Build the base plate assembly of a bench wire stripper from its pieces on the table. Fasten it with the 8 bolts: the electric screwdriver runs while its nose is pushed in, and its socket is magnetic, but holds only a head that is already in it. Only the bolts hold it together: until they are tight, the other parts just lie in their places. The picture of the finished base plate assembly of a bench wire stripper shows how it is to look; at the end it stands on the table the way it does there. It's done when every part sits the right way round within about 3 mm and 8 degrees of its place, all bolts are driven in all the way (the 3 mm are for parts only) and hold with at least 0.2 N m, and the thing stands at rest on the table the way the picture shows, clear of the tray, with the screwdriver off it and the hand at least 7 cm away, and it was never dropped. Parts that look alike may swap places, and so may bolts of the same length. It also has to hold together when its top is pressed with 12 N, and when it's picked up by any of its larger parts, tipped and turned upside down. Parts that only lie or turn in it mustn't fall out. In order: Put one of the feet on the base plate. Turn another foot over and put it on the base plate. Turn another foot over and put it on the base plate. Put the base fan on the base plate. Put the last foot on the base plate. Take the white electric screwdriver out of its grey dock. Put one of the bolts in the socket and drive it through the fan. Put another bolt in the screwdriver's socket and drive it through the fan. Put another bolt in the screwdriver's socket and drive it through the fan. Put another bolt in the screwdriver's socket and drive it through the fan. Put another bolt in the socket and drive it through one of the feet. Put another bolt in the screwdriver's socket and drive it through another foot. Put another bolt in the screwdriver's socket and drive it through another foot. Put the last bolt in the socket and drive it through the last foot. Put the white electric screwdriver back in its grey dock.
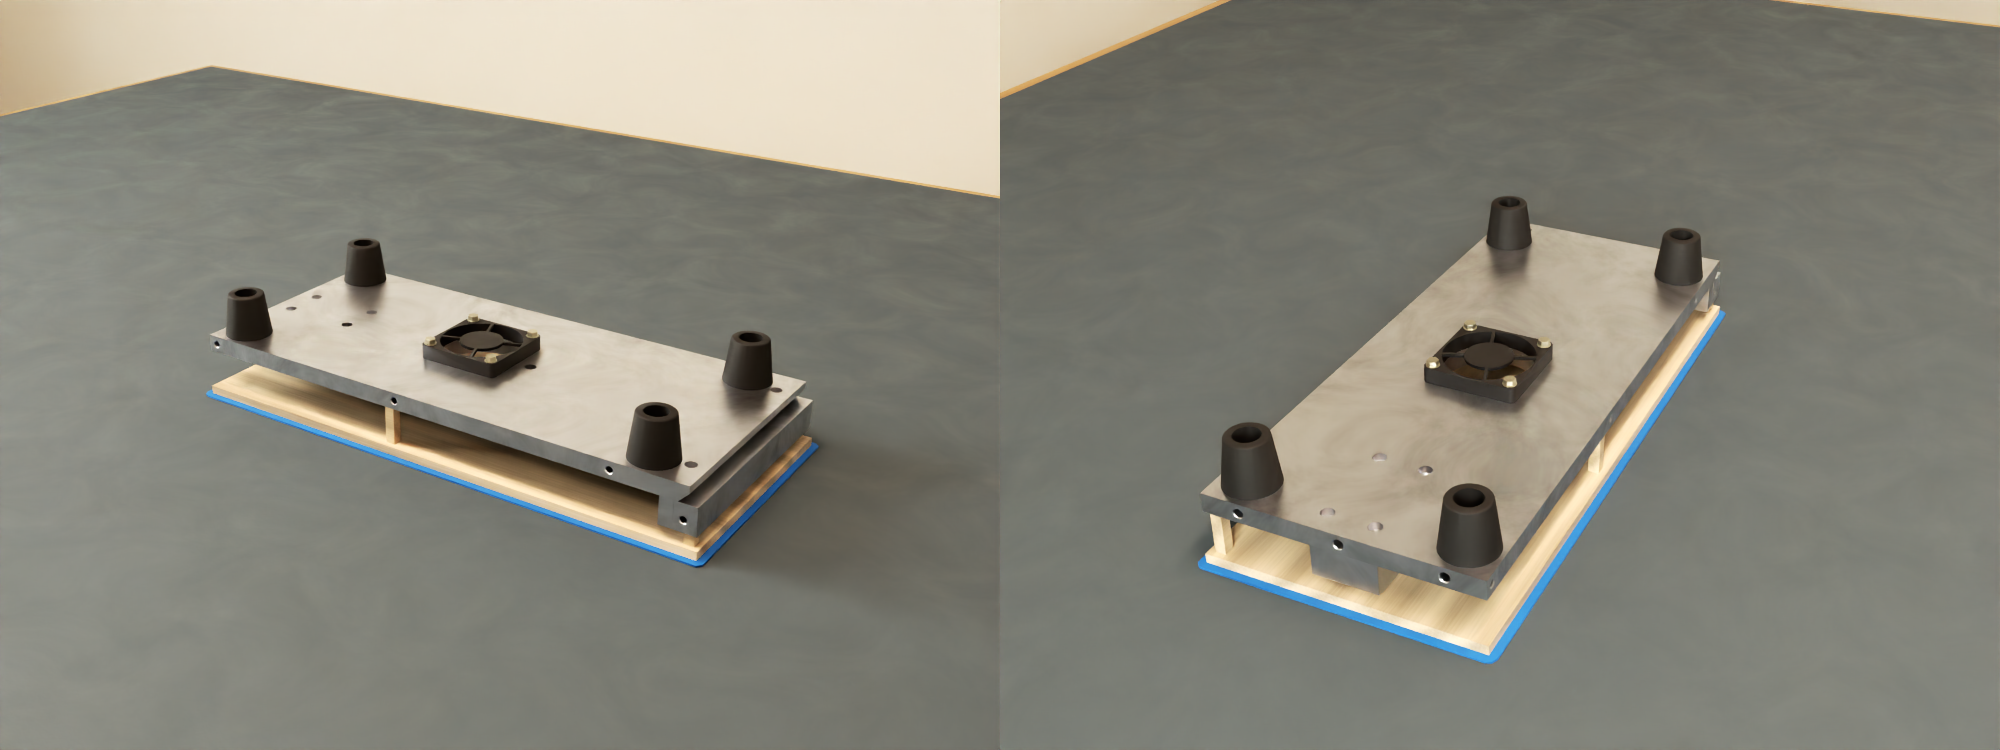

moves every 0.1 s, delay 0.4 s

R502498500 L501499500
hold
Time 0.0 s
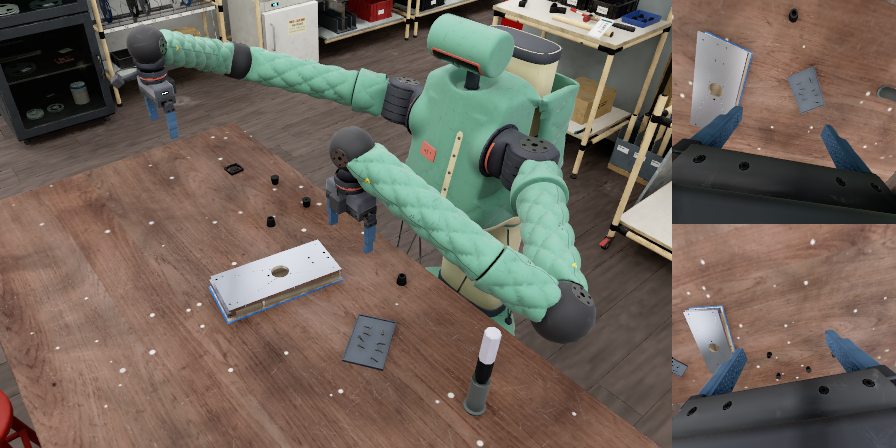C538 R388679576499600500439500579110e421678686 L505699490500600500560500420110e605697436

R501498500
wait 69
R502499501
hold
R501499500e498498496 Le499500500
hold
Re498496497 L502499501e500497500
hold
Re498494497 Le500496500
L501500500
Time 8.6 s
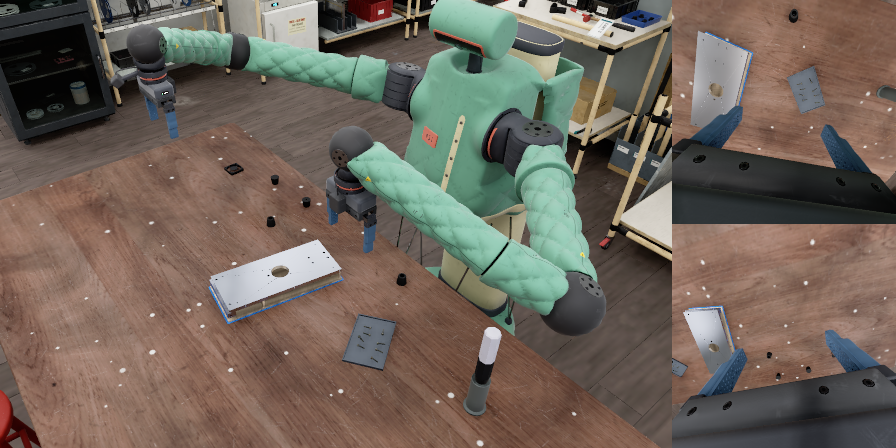C538 R388679576499600500439500579110e420671689 L505699490500600500560500420110e608691436

Re498489498 L501500500e502492500
Re498487498 Le502489501
Re498489498 Le502490501
Re498489498 Le502490501
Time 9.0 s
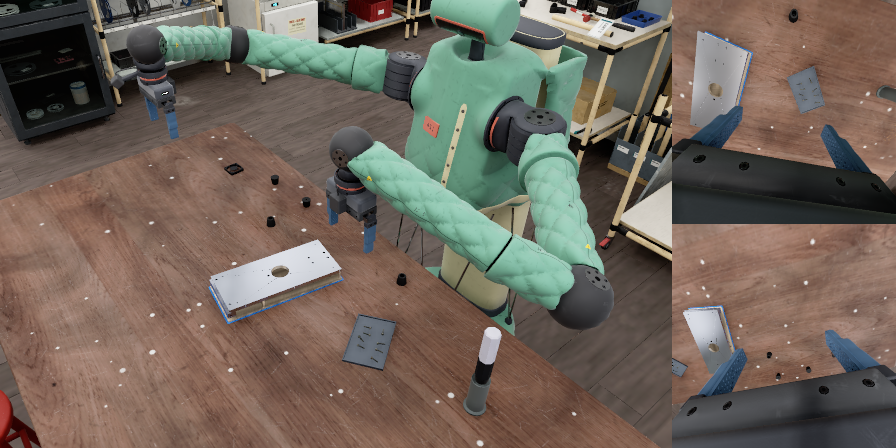C538 R388680576499600500439500579110e420666691 L505699490500600500561500420110e610686435

Re498488498 Le502490501
Re498488497 Le501490501
Re498488497 Le501490501
Re498488497 Le501490502
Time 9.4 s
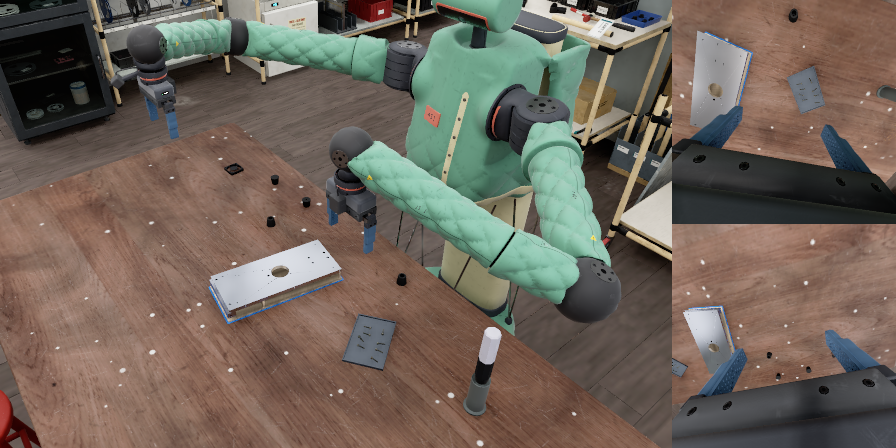C538 R388679576499600500439500579110e420660693 L505699490500600500560500420110e612681435

Re498487496 Le501489502
Re498488496 Le501489502
Re498488496 Le501489502
Re499488496 Le500490502
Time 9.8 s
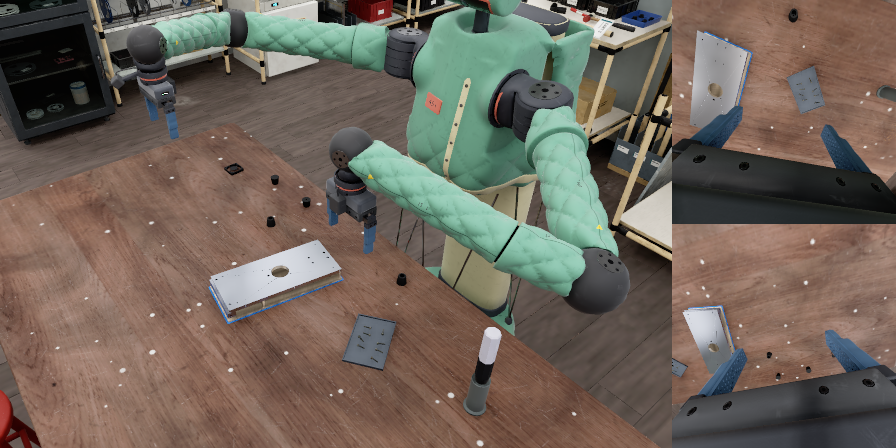C538 R388680576499600500439500579110e420654695 L505699490500600500560500420110e614676435

Re499489495 Le500490502
Re499489495 Le500490502
Re499489495 Le500491502
Re499490495 L502498500e499491502
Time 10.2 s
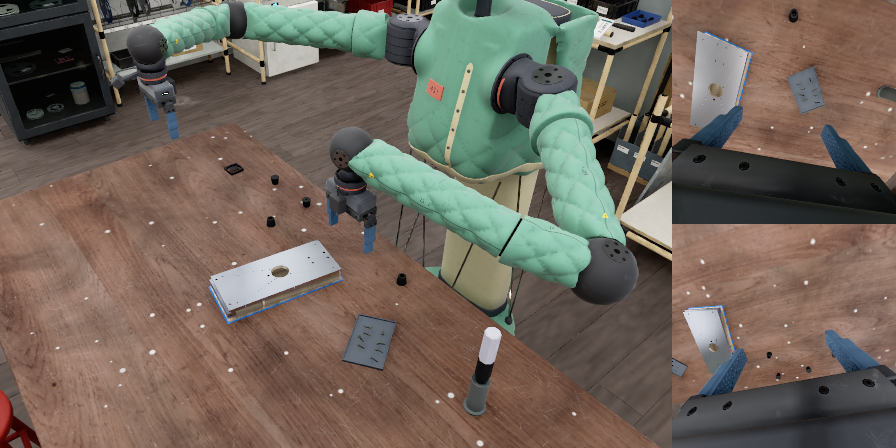C538 R388680576499600500439500579110e420648696 L505699490500600500560500420110e616670436

Re499491494 Le499492502
Re499492494 Le498493502
L501498500e498493502
hold
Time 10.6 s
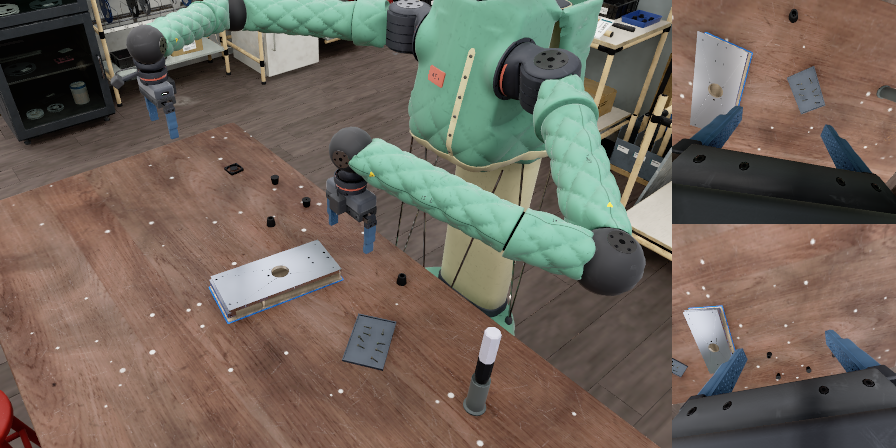C538 R388680576499600500439500579110e421643698 L505699490500600500560500420110e617665436

Re498494493 Le497494501
hold
Re498493493 Le497493502
R502498500
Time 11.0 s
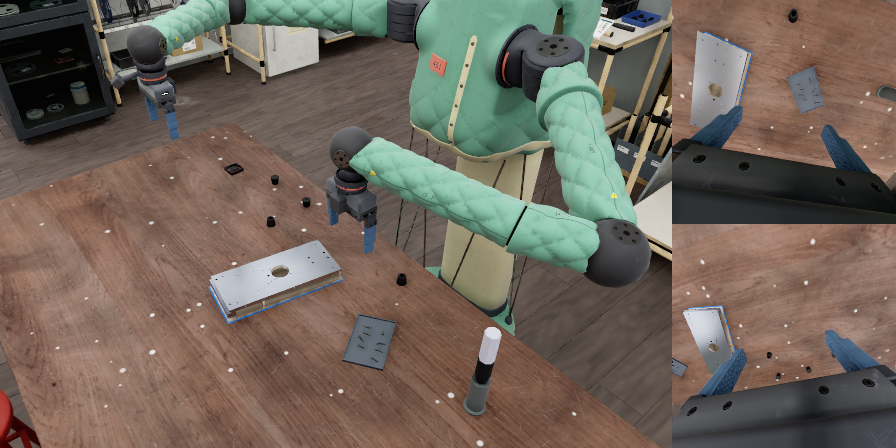C538 R388680576499600500439500579110e421638698 L505699490500600500560500420110e618661437

hold
R502499501e498499493 L502499501e497499501
hold
hold
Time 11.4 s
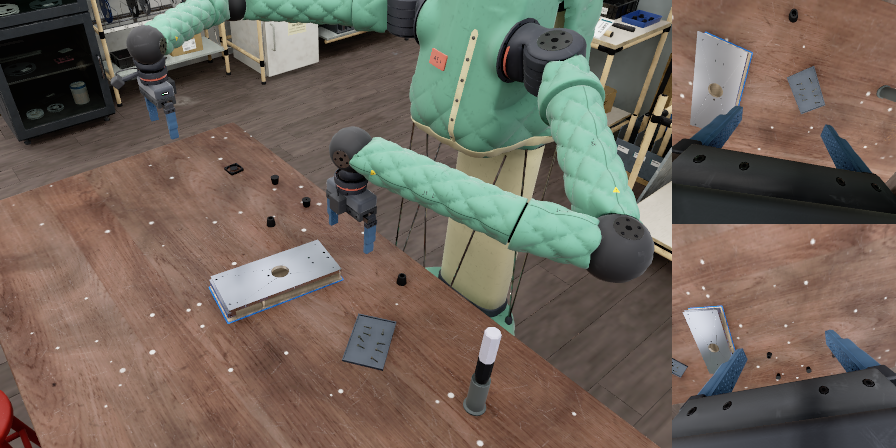C538 R388680576499600500439500579110e421635698 L505699490500600500560500420110e619658437

hold
hold
hold
hold
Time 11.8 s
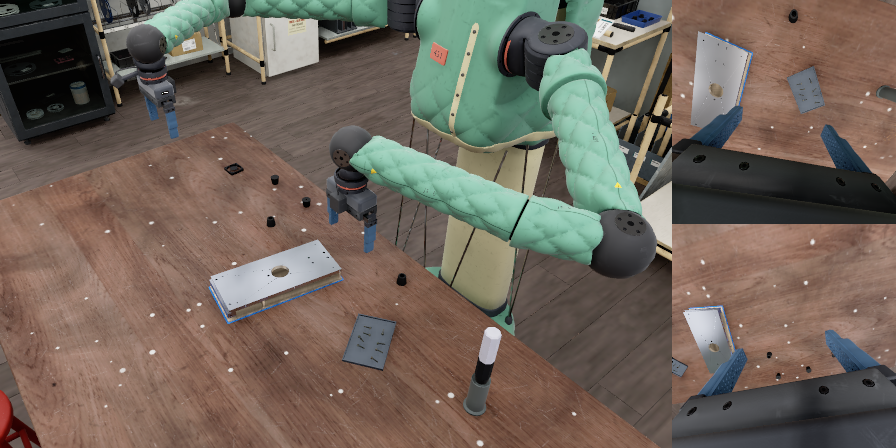C538 R388679576499600499439500579110e421633699 L505698490500600500560500420110e619656437

hold
hold
hold
hold
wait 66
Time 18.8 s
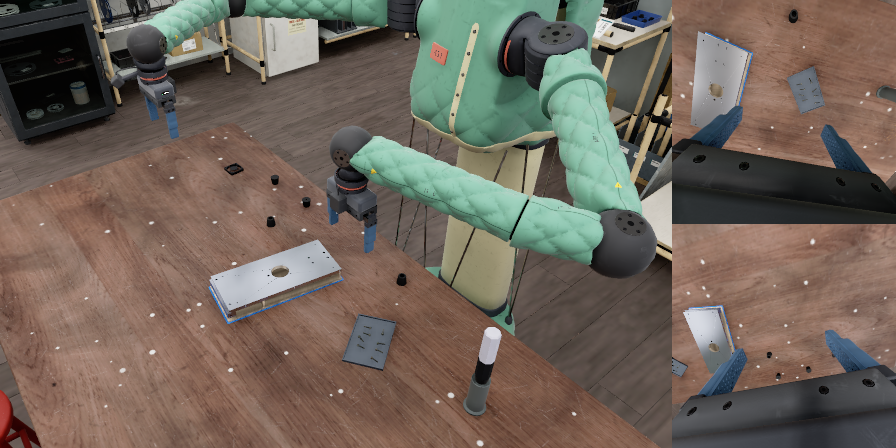C538 R388679576499600500439500579110e421633699 L505698490500600500560500420110e619656437

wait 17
R502499500500500500460 L502499500500500500460
R504501502500501500460 L504502502500498500460
R508505506500502500460 L508507506500496501460
R514512513500505501460 L514516512500493501460
R520519519500507501472 L521525517500489500460
R525525525500509500500 L525532521500485500475
R528529528500510500500 L527536524500484500500
R529531529500510500500 L528536524500483500500e513518506
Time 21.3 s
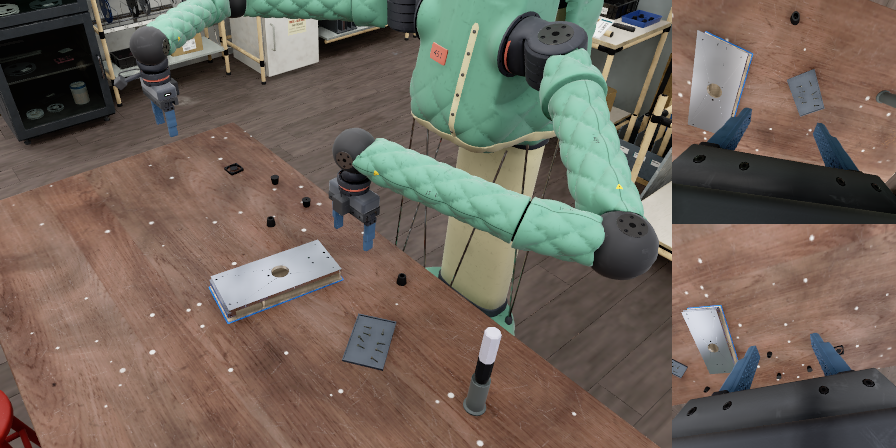C538 R390682578499600500440500580070e421634700 L507701492499600500564500423076e620657437

R528531529500510499500 L527534523500483500500
R527530529500510499500 L527534524500483500500
R527530528500511500500 L527535526500483500500
R528529528500511500500 L527535526500483500500
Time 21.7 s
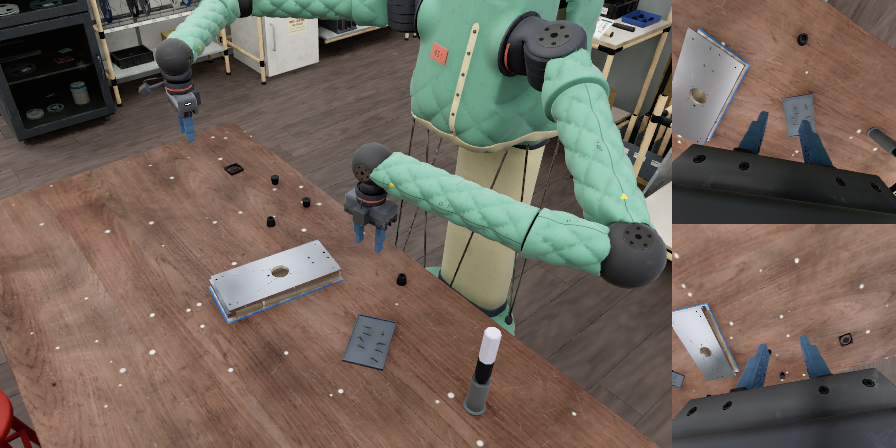C538 R400693589498600500452499588044e425638711 L517715501500600500579500438044e627664439

R530530529500510500500 L528538525501483500500
R528530529500510500500 L525536522501484500500e511519508
R528532530500510500500 L522534519500486500500
R529532530500510500500e513502521 L516530514500490500500
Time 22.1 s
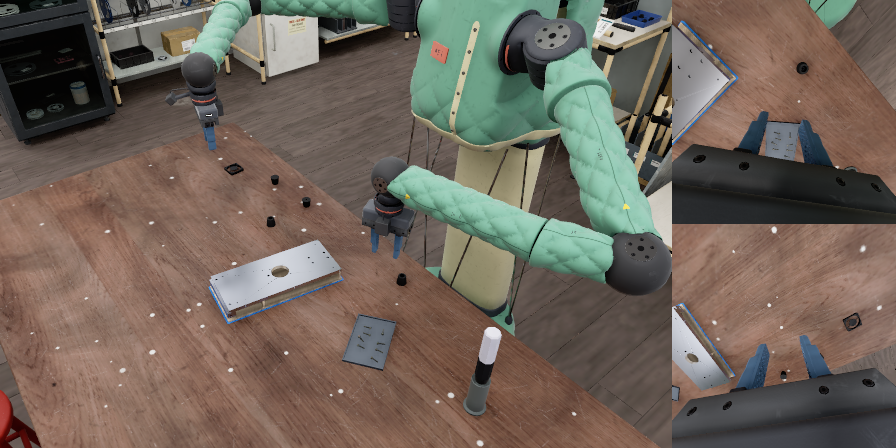C538 R412707601498600500466500594044e431641724 L528730512500600499592500461044e633672442

R531531530500511500500 L511527509500494500500
R531530529500511500500 L506519505500497500500
R530529527500510499500 L502510502
R530528527500510499500 L501504500
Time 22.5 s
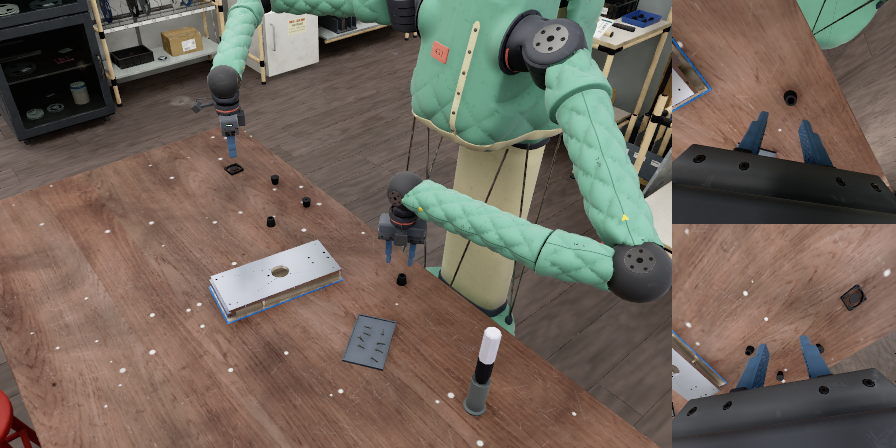C538 R423721614498600500481500598044e437643736 L538746521500600500598500482044e639681445

R529528527500510500500
R528530525500509500500
R523529521500508500500
R517525515500506500500
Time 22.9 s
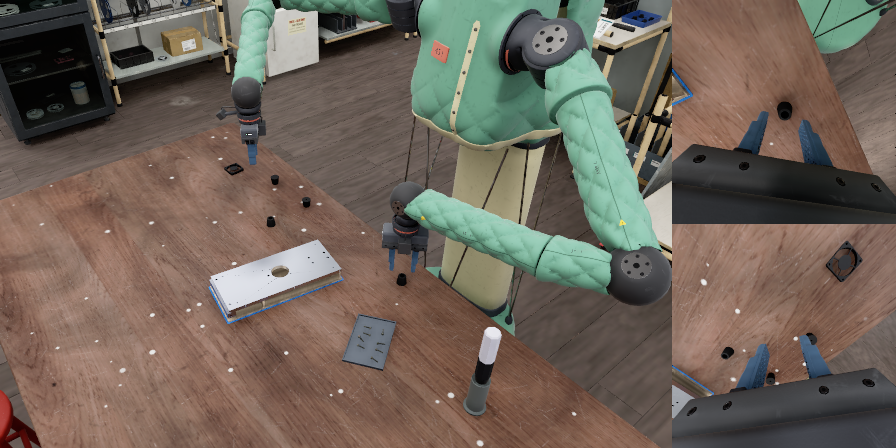C538 R436734626499600500497500600044e444643746 L540753523500600500599500486044e640685448

R510521510500504500500
R505515506
R502509502
R501504501 L501499500
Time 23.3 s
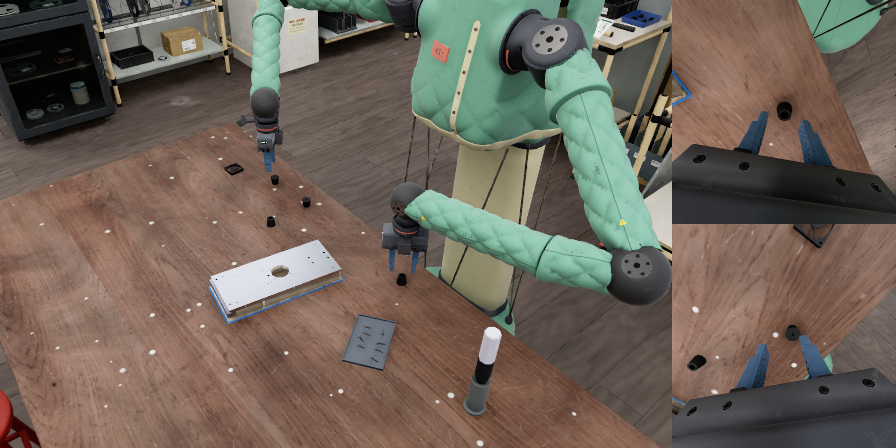C538 R447747636499600500510500600044e449644753 L540753523500600500599500486044e640685448

hold
hold
hold
hold
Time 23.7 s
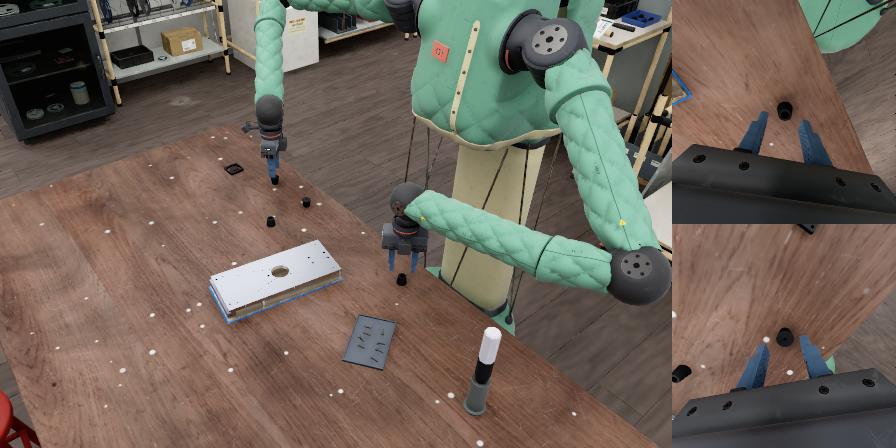C538 R448754638499600500512500599044e450646753 L540753523500600500599500486044e640685448

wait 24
L501502500500499501500
L502506500
L503512500
L502516500
L502517500
L502516501
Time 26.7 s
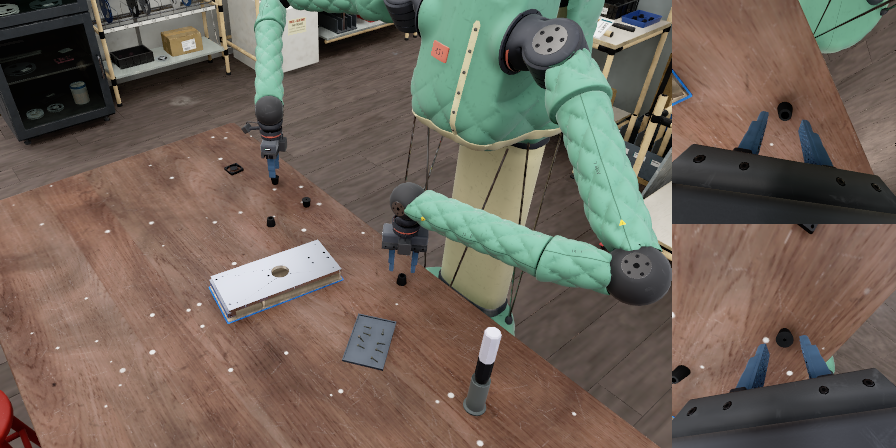C538 R448754638499600500512500599044e450646753 L540754523500600500599500486044e640686448

L501511501
L500506501
L501503500
hold
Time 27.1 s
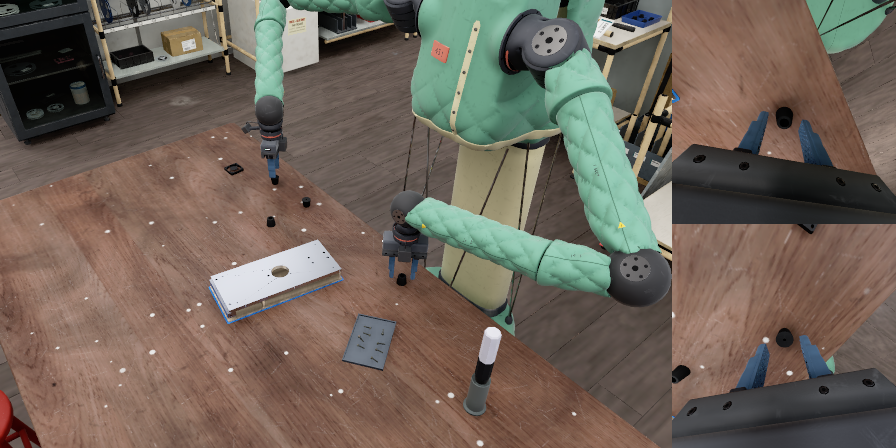C538 R448754638499600500512500599044e450646753 L540760523500600500599500487044e641688449

hold
L501499500500500500495
hold
hold
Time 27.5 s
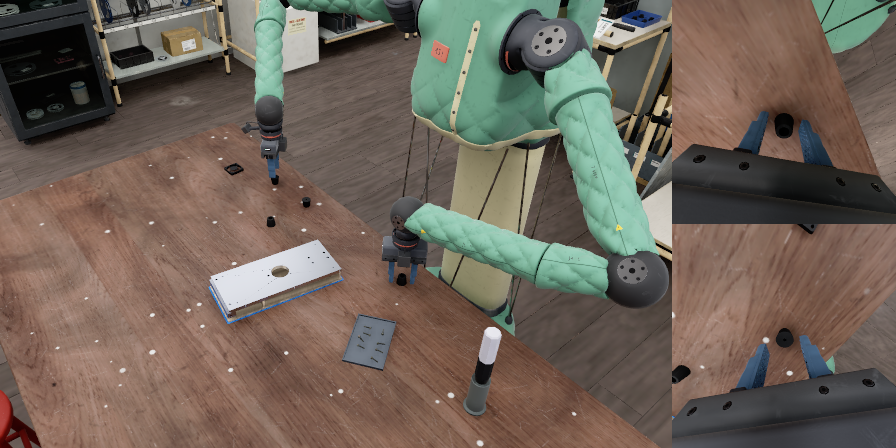C538 R448754638499600500512500599044e450646753 L540764523500600500599500487044e641690450

hold
L501499500500500500495
hold
L501499500500500500495
hold
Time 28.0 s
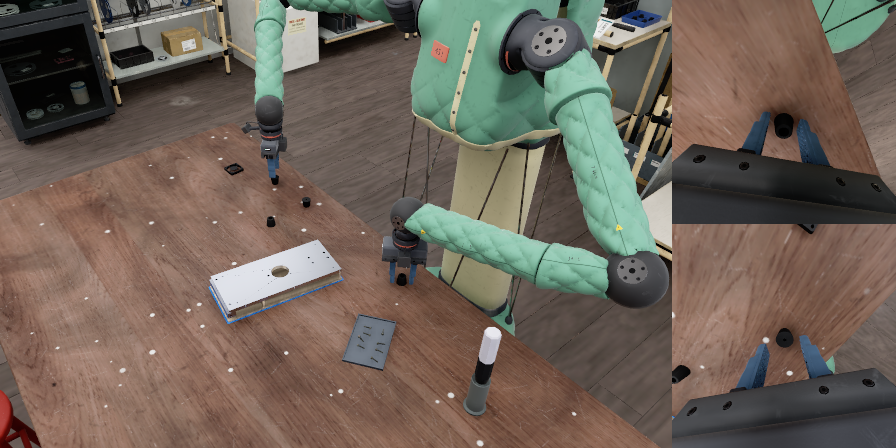C538 R448754638499600500512500599044e450646753 L540764523500600500599500487039e641690450

L501499500500500501495
hold
L502499500500500500495
hold
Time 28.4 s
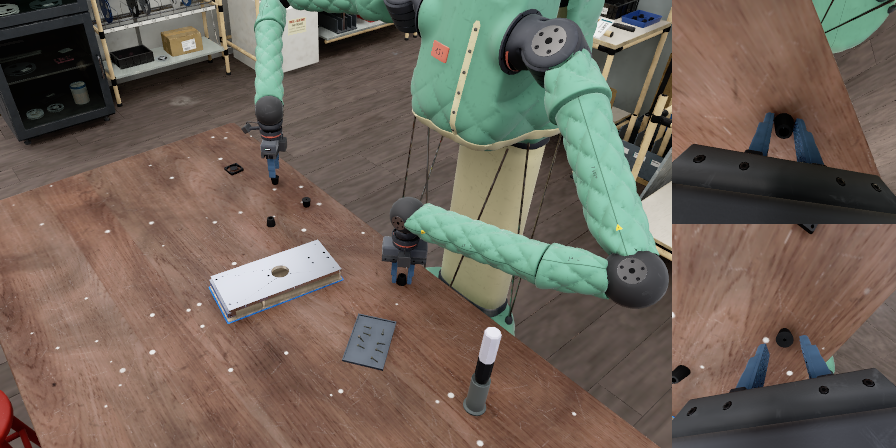C538 R448754638499600500512500599044e450646753 L540764523500600500599500487029e641690450

L501499500500500500495
hold
hold
hold
hold
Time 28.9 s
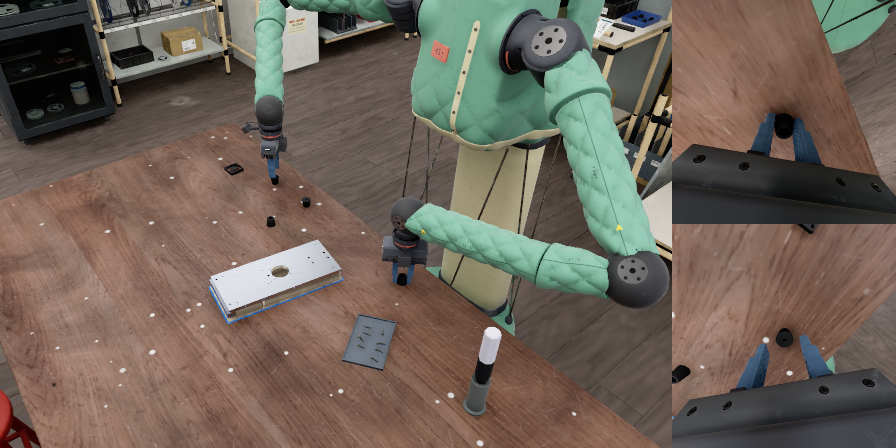C538 R448754638499600500512500599044e450646753 L540764523500600500599500487025e642690450

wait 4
L501496500
L501492500e496495497
L501486500501501500500
L501478501
L498472501
L493469501
L484472502
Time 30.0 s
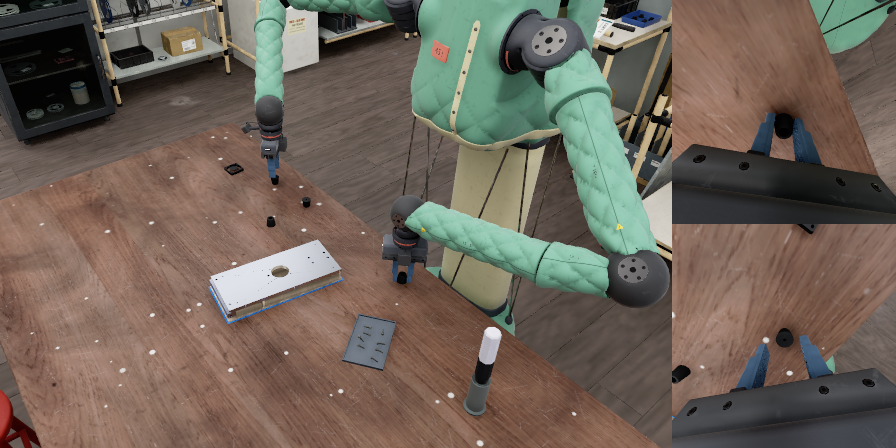C538 R448754638499600500512500599044e450646753 L540762523500600500599500487025e641689450

L474479503
L465486503e459505500
L456489503
L453492503
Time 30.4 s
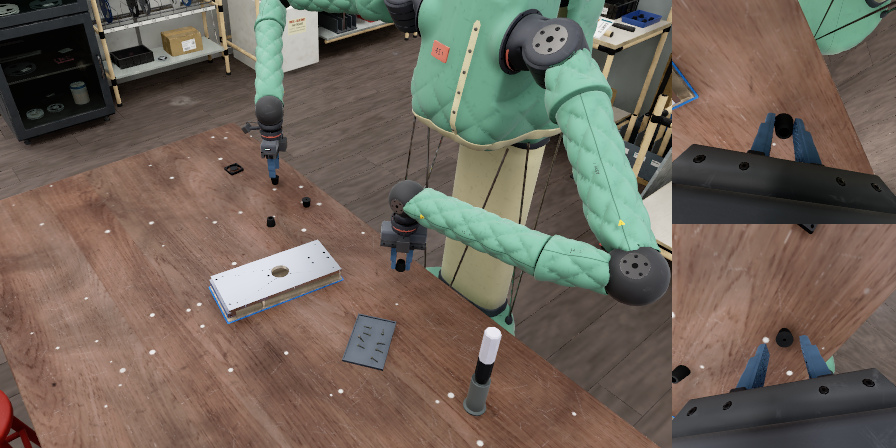C538 R448754638499600500512500599044e450646753 L538750524499600500599501486025e639686448

L453493504
L454494504e452505508
Re496499495 L457496504
L464499503
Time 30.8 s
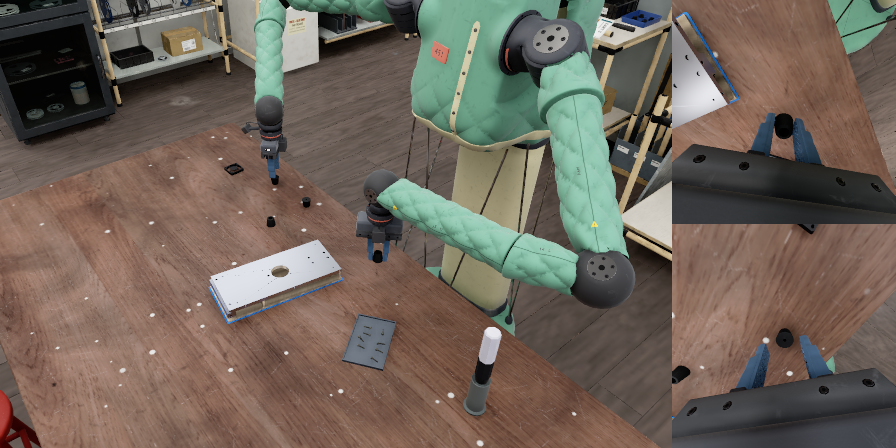C538 R448754638499600500512500599044e450646753 L521745525500600501599500486025e624687448

L473502503
L484503502
L492503500
L498502500
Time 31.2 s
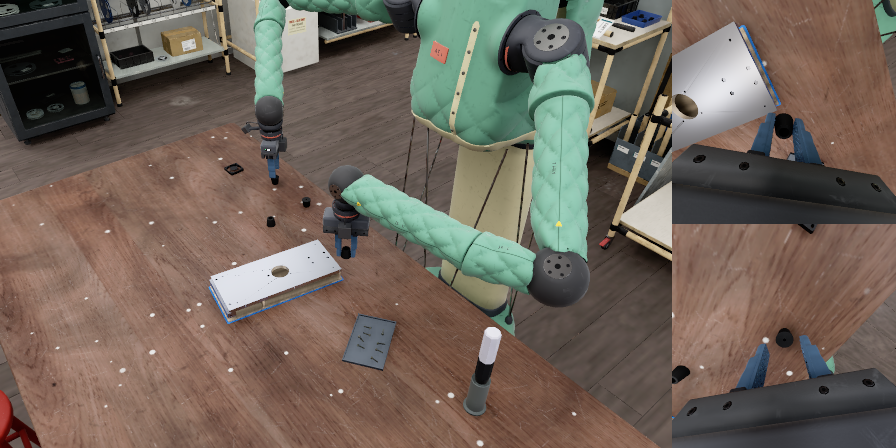C538 R448754638499600500512500599044e450646753 L502743527500600501599500486025e605690451

hold
hold
hold
hold
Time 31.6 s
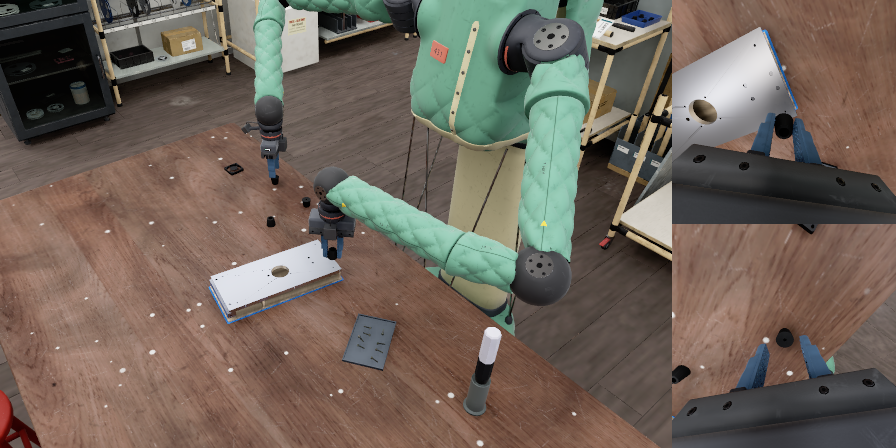C538 R448754638499600500512500599044e450645753 L495745527500600501599500486025e598691453

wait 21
L502501500
L502503499
L503508499
L503512500
L503514500
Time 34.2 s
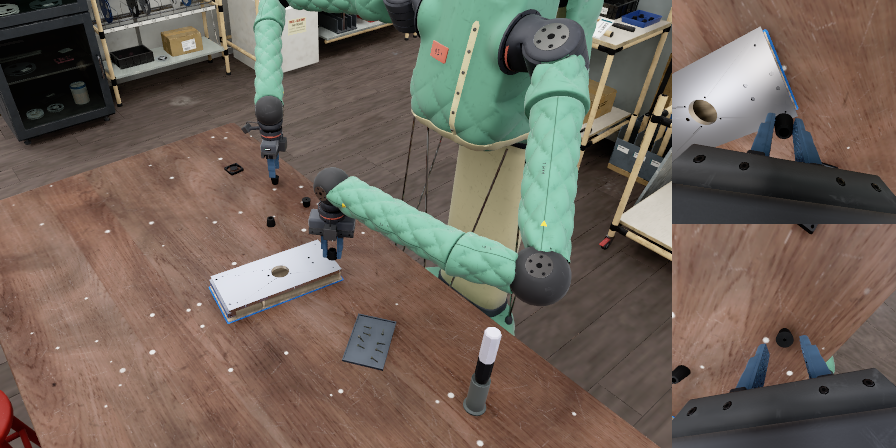C538 R448754638499600500512500599044e450645753 L495746527500600500599500486025e598692453

L502512501
L502509500
L502507500
L502505500
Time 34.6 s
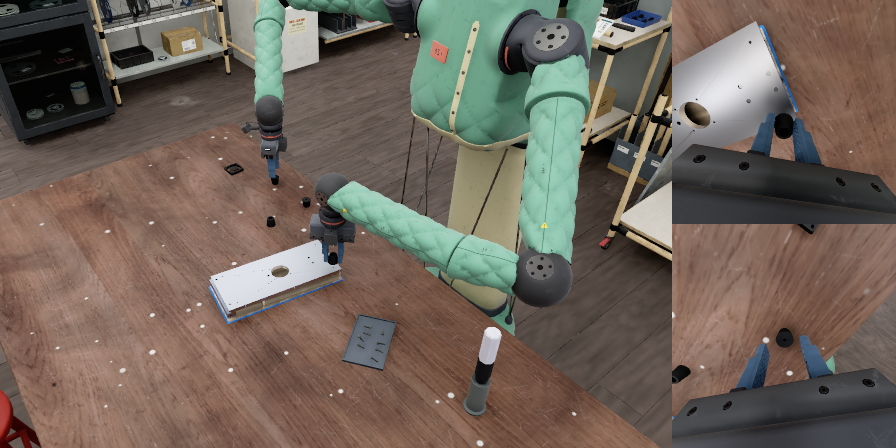C538 R448754638499600500512500599044e450645753 L495750527500600500599500486025e599693454

L501503501
L501502501
hold
hold
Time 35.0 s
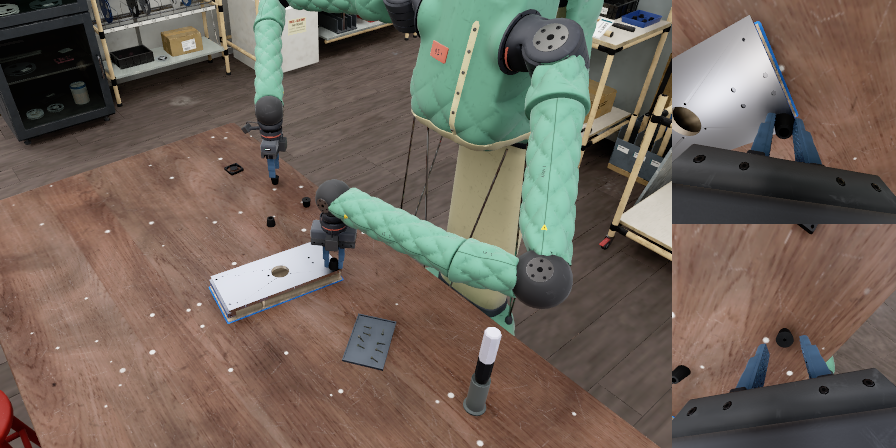C538 R448754638499600500512500599044e450645753 L496754527500600500599500486025e600695455

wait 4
L501502501500500500515
L501502501500500500514
hold
L502500500
